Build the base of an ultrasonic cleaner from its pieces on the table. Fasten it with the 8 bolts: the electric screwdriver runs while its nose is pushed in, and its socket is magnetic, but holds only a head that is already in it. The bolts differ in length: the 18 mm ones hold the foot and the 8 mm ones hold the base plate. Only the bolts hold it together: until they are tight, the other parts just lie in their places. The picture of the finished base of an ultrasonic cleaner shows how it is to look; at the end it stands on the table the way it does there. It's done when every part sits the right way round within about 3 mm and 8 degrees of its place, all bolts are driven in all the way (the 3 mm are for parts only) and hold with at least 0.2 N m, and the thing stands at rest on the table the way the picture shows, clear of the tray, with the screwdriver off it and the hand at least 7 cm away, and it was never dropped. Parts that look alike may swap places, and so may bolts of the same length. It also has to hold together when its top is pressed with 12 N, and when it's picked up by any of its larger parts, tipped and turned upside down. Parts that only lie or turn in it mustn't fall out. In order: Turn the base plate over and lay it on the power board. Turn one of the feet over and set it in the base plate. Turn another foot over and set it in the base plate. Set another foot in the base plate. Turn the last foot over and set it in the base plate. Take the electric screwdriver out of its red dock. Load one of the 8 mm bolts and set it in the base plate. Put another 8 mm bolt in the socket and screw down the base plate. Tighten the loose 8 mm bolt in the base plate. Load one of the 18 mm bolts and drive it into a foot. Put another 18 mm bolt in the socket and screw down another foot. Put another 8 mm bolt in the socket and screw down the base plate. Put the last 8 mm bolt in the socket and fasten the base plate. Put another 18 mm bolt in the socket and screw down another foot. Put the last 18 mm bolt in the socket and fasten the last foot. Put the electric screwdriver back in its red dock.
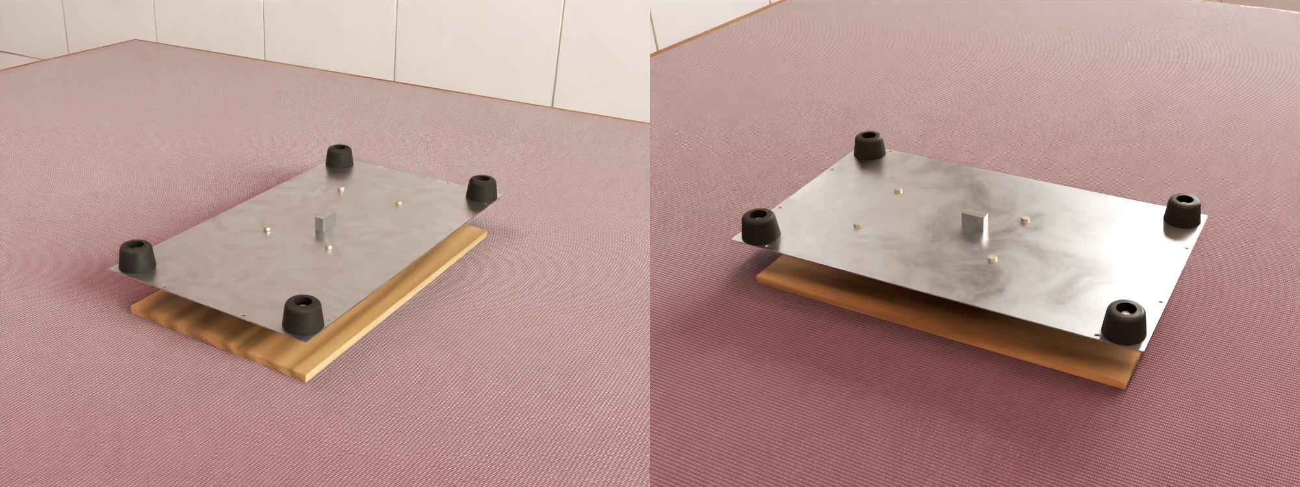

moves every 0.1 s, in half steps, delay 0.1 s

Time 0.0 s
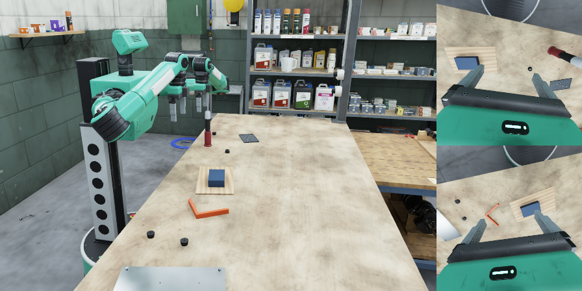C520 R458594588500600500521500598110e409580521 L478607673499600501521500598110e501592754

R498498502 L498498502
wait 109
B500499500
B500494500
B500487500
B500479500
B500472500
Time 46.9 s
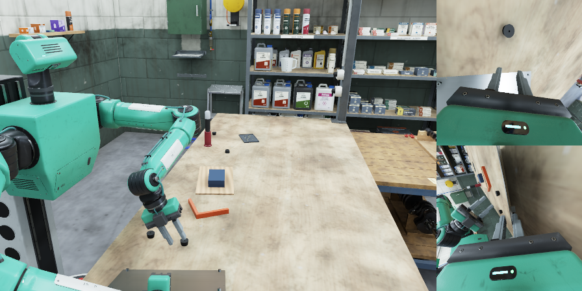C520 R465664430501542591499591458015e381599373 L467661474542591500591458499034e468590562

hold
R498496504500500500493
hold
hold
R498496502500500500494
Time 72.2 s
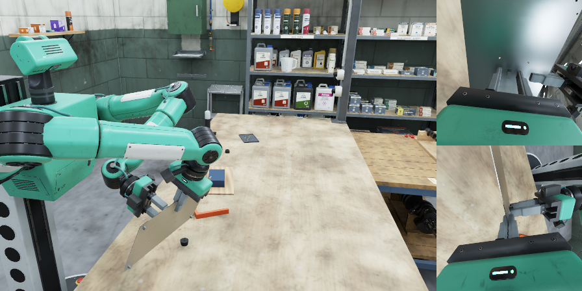C520 R470620453464591522422457546001e408550400 L465631456578542455536409478021e462567554

hold
hold
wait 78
R498498502500500500529
hold
hold
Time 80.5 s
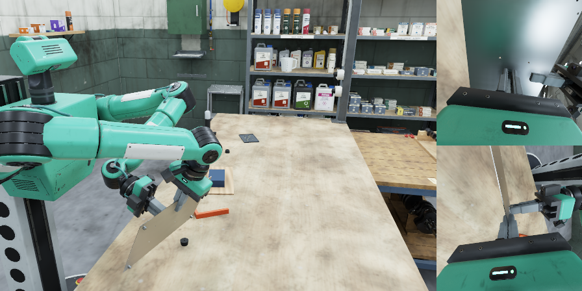C520 R470620453464591522422458546009e408550400 L465632456578543455536409478007e462567554

hold
R500494502
R502488502
R504478498
R509466495
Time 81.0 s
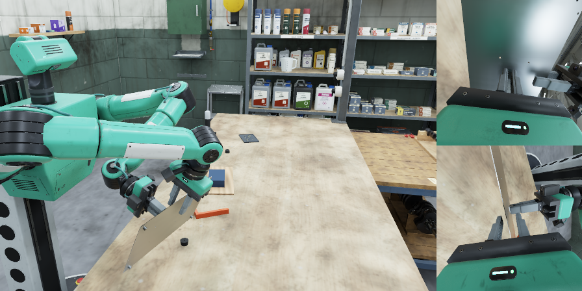C520 R470619453463590522422457546030e408550400 L465632456578543455536410478007e462567554

R513456493 L499496510
R515454494500498500500 L502498520500500502500
R512464497500496500500 L506502539501498506500e511494533
R506480501 L510508559503496512500
L514510580504492515500
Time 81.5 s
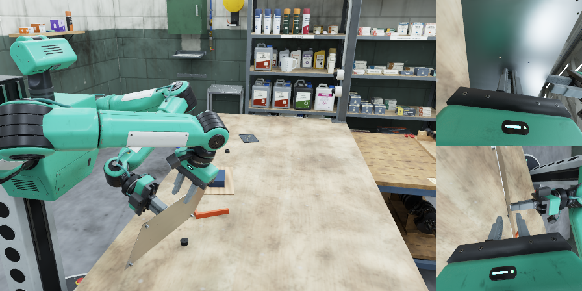C520 R474610451463590522422457545030e409547402 L466632460577545455539411477007e463566558

L518512594504492517500e519496584
L519514601504492519500
L517516602506492519500
R496496504500496498500 L517516602506490519500e508496597
R495494508500488496500 L523514603506490519500
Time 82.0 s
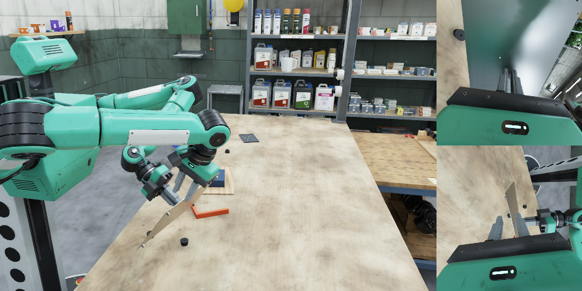C520 R474609451463590521422457545030e409547402 L470637484571559463555420476007e468565581

R490498515503480494500 L523512605506490519500
R485512525505472494500 L519514609506492519500e488496611
R481524528505466494500 L519516607504492519500
R477530528505464494500 L519518605506490519500
R475532528505464492514 L517520602506490519500e471502602
